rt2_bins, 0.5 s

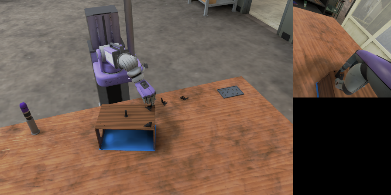R 643 107 195, -2 7 -100, 91 42 1, 7, tips 15 29 122, 15 66 123, 6 36 87, -9 31 78, -19 32 70. Base. Camera 1567 -169 1031, -74 20 -64, 29 96 -3

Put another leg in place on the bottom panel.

0 136 128 150 128 128 128 236 128 128 128 128 128 128 128 128 128 128 128 128 128 128 128 128 128 128
